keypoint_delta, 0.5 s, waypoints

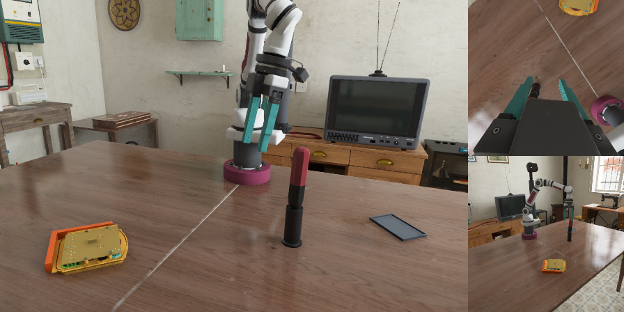R 46 168 635, -19 98 -5, -44 -4 90, 56. Camera 416, 1 30 95, 100 -2 0

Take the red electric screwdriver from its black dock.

R596482508499501502498500502
